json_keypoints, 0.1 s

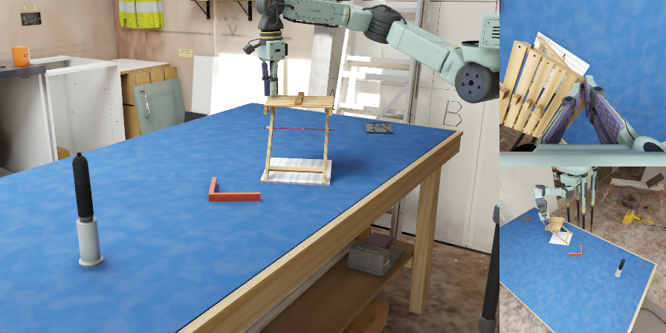R 776 191 225, -2 -1 -100, 85 -53 -1, 6. Base. Camera -122 1554 529, 56 -77 -32, -81 -58 -1
{"arm": {"points": [778.2, 192.4, 345.5, 764.8, 197.6, 225.6, 786.7, 184.1, 225.4]}, "base": [0.0, 0.0, 0.000]}

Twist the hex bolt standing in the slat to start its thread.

{"arm": {"points": [775.7, 192.0, 342.5, 766.9, 199.6, 222.6, 778.6, 183.4, 222.4]}, "base": [0.0, 0.1, 0.000]}
